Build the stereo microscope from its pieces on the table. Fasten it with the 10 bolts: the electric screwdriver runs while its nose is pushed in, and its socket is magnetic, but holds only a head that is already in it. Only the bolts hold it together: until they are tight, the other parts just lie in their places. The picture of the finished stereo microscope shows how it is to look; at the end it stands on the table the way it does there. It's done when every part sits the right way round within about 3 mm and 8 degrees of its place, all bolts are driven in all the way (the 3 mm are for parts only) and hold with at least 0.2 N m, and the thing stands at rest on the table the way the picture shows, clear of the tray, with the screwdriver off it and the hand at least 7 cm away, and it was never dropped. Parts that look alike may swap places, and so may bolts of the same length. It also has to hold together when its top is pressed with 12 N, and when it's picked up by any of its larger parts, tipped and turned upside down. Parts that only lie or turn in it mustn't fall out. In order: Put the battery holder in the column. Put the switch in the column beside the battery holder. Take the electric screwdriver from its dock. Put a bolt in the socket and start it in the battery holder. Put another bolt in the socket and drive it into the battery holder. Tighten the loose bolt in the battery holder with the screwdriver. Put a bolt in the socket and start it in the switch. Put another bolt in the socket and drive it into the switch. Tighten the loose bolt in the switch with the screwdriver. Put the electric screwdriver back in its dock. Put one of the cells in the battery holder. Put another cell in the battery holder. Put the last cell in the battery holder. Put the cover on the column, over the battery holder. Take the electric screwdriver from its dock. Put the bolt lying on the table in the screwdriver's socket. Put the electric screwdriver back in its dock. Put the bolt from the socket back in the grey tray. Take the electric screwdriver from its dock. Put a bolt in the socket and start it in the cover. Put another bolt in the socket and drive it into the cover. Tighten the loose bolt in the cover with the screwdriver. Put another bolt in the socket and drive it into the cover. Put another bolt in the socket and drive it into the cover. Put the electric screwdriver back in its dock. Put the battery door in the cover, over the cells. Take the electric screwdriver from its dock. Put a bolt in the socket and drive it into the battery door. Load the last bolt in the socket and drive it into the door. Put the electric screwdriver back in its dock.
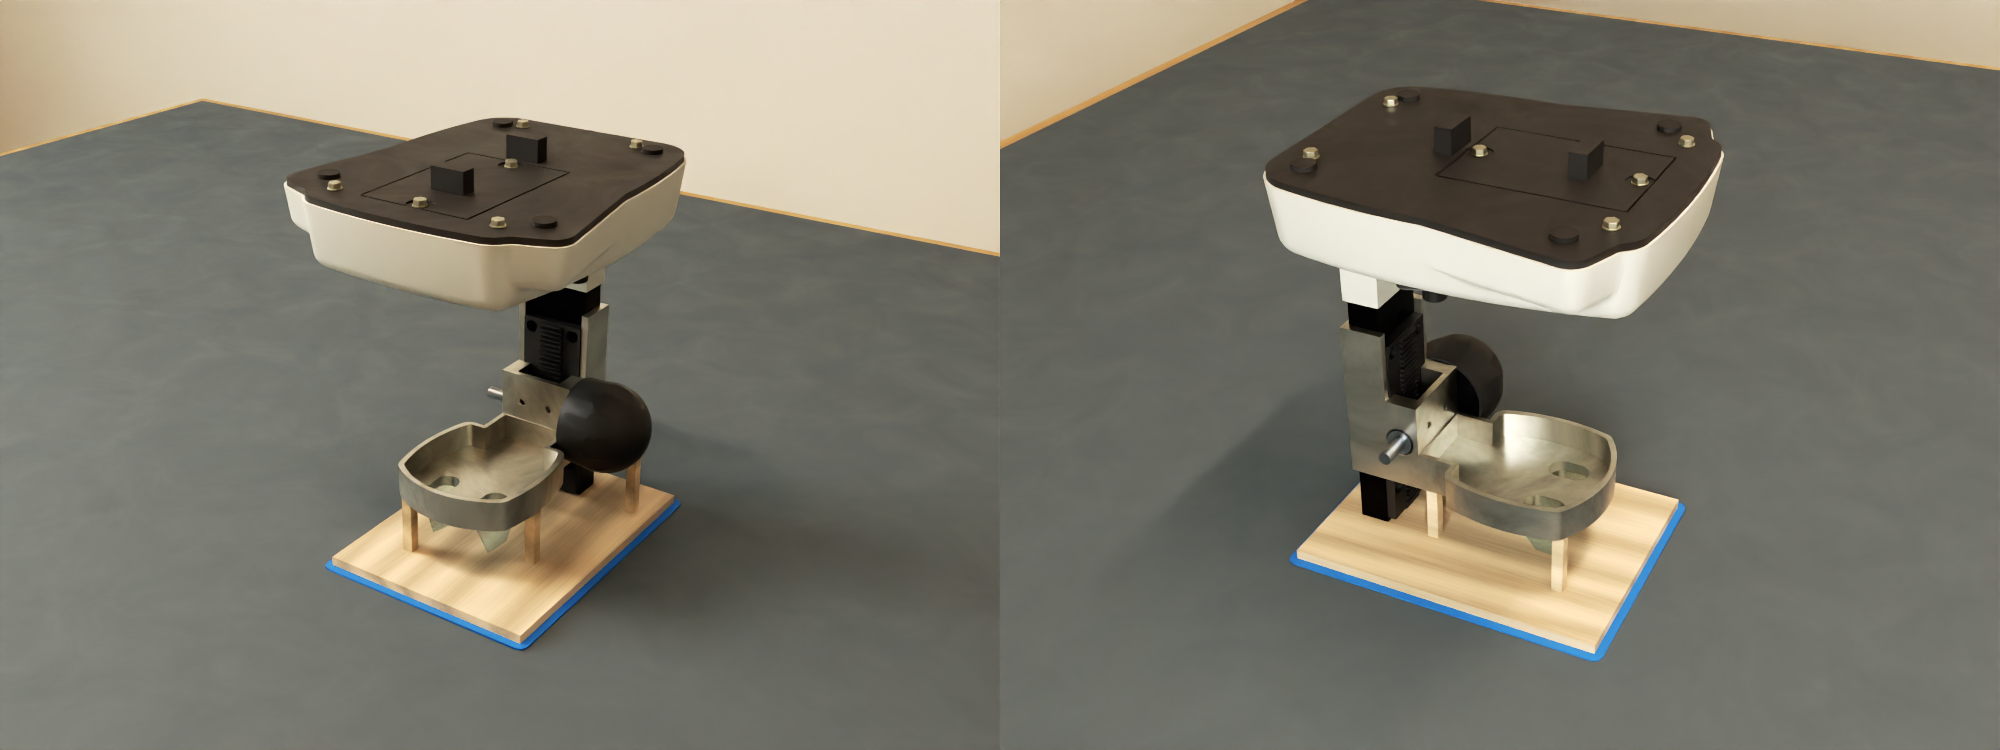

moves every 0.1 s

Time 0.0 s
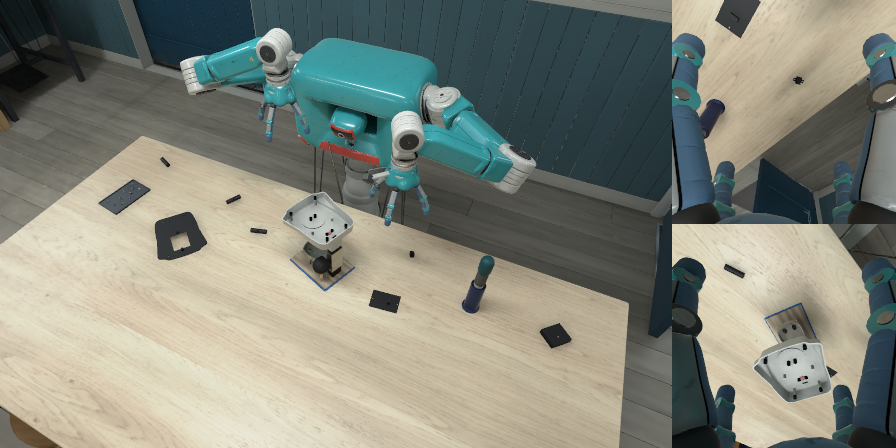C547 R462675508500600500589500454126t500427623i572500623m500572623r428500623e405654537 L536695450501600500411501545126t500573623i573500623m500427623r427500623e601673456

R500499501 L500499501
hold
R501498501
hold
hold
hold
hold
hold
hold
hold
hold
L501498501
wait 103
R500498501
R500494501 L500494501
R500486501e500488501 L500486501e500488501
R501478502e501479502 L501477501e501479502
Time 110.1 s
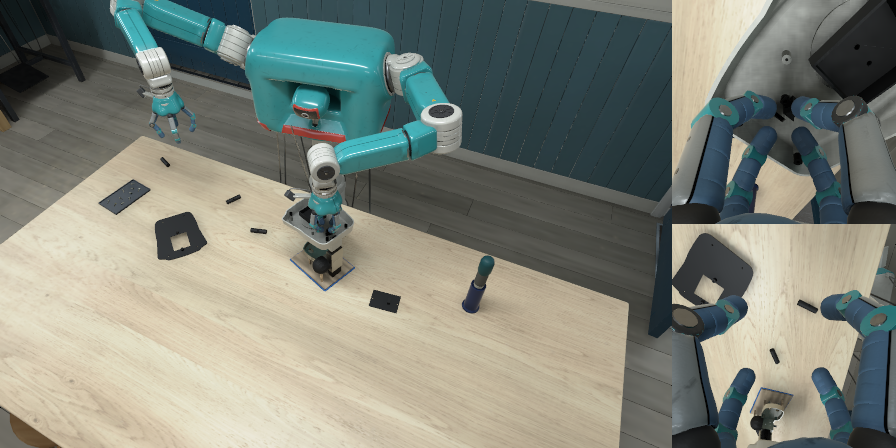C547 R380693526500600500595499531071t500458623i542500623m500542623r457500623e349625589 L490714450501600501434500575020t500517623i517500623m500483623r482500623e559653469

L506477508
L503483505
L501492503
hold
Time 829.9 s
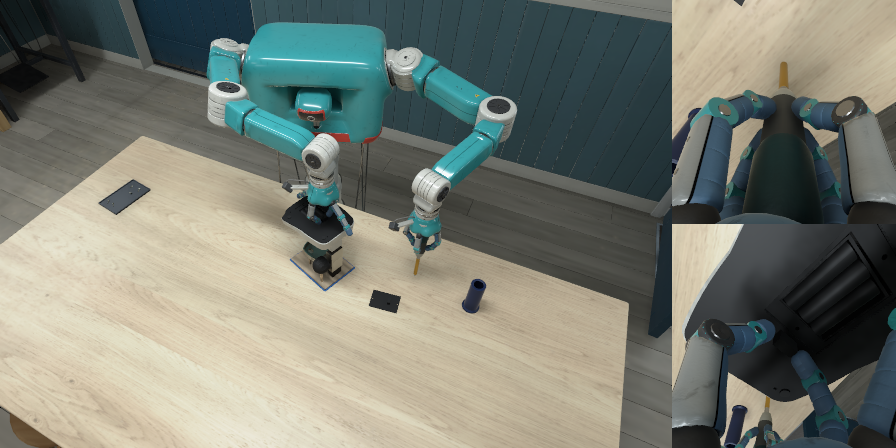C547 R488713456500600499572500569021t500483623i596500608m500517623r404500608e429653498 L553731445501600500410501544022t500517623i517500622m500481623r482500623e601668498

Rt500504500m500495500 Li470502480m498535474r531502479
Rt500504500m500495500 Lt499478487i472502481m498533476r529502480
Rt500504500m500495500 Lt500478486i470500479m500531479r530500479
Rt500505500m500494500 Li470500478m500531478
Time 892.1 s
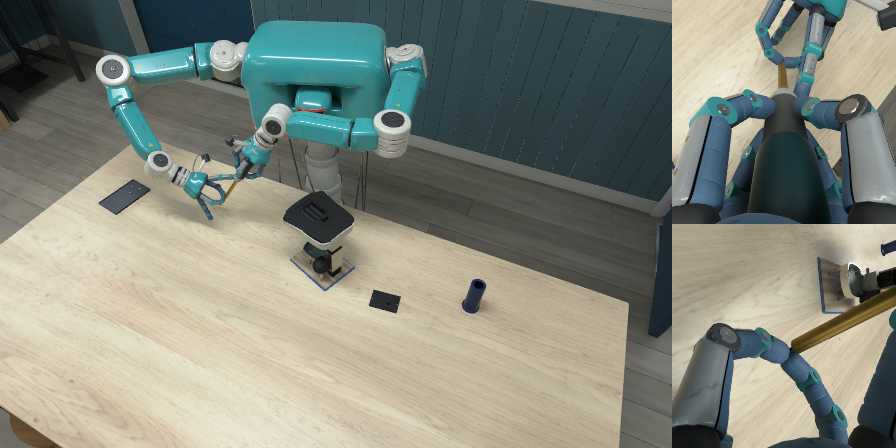C547 R411737498581558491501483401000t500495612i591500612m500506612r410500614e338663553 L430707497444583506426447543022t500518622i517500622m500482622r482500623e532667483

Ri495500503 Li470492480m502532478r530491480
Ri495500504 L500498501500500501500i470492480m502532478r530491480
Ri496500503 Li470492480m502533477r530491479
R501498501i497500502r497500498 Li470491480m502532478r530491480
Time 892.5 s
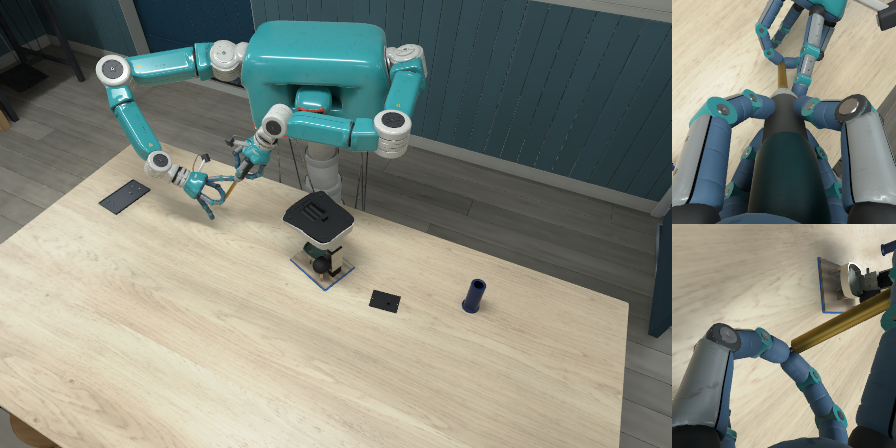C547 R411737498581558491501483401000t500495612i587500616m500506612r415500617e338663553 L430707497444582506427447543022t500518622i517500622m500482622r482500623e532667483

Ri497500502 Li470491480m502532478r530491480
Li470491480m502532478r530491480
Li470491480m502532478r530491480
Rm500494496 Li470491480m502532478r530491480
Ri499500500 Li470491480m502532478r530491480
Li470491480m502532478r530491480
Li470491480m502532478r530491480
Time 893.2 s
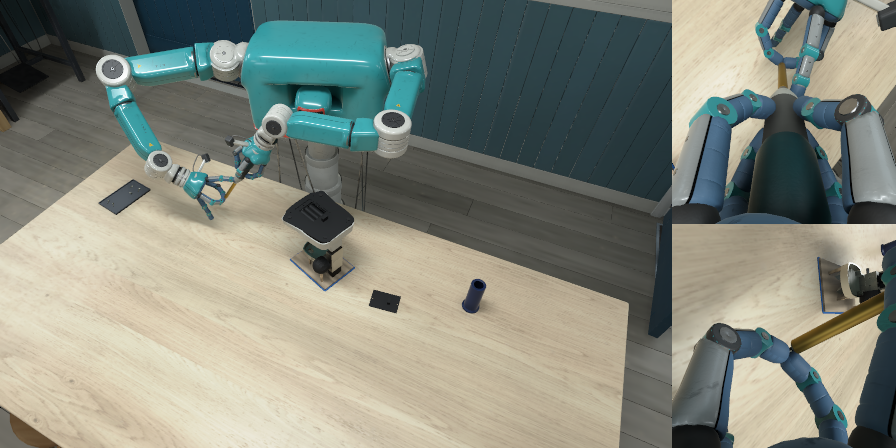C547 R411737499581558491501483401000t500495612i582500618m500506612r411500615e338663553 L430707497444583506427447543022t500518622i517500622m500482622r482500623e532667483

Li470491480m502532478r530491480
Li470491480m502532478r530491480
Li470491480m502532478r530491480
Li470491480m502532478r530491480
Li470491480m502532478r530491480
Li470491480m502532478r530491480
Li470492480m502532478r530491480
Li470492480m502532478r530491480
Li470492480m502532478r530491480
Li470492480m502532478r530491480
Li470492480m502532478r530491480
Li470492480m502532478r530491480
Li470492480m502532478r530490480
Li470492480m502532478r530490480
Li470492480m502532478r530490480
Li470492480m502532478r530490480
Li470492480m502532478r530490480
Rm500494495 Li470492480m502532478r530490480
Rt500506496i501500500m500490492 Li470492480m502532478r530490480
Rt500509493i500500501m500485488 Li470492480m502532478r530490480
Rt500511491i497500502m500482484r501500501 Li470492480m502532478r530490480
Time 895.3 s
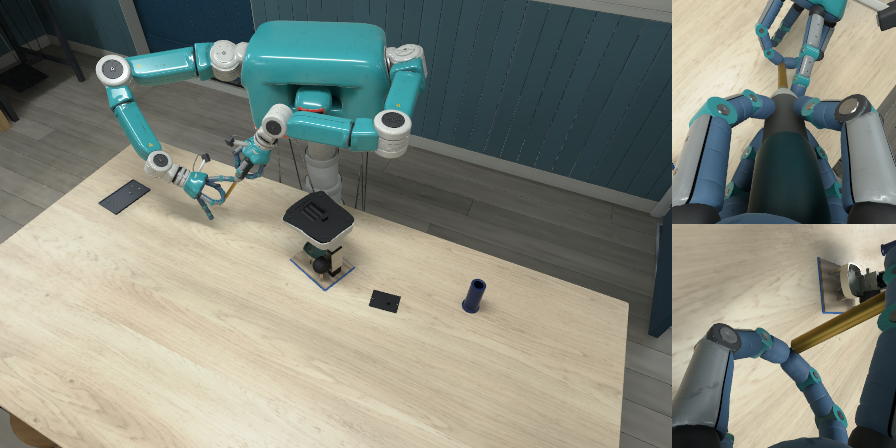C547 R411737499581557491501483401000t500495612i583500618m500506612r411500615e338663553 L430707497444583506427447543022t500518622i517500622m500482622r482500623e532667483

Rr502500502 Li470492480m502532478r530490480
Ri498500501r503500502 Li470492480m502533478r530490480
Ri497500501 Li470492480m502532478r530490480
Ri497500501r501500501 Li470492480m503532478r530490480
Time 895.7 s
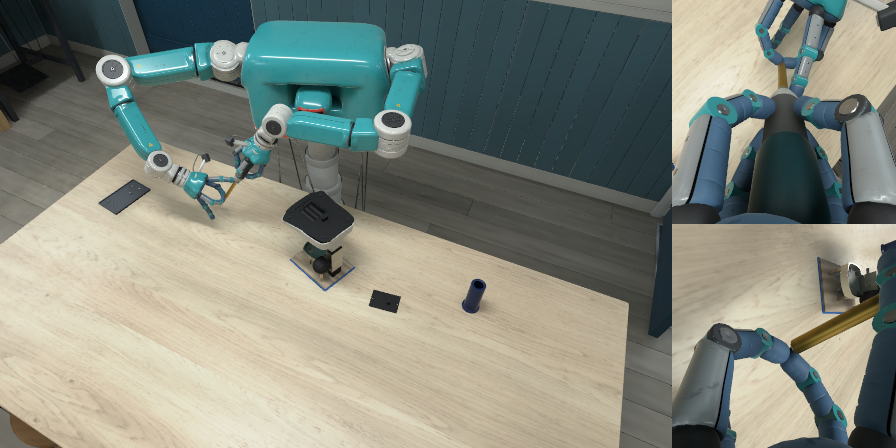C547 R411737499581558491501483401000t500496612i580500620m500506612r416500618e338663553 L430707497444582506427447543022t500518622i517500622m500482622r482500623e532667483

Li470492480m503532478r530490480
Ri497500501 Li470492480m503532478r530490480
Ri498500501 Li470492480m503532478r530490480
Li470492480m503532478r530490480
L501497501i470492480m503532478r530490480
Li470492480m503532478r530490480
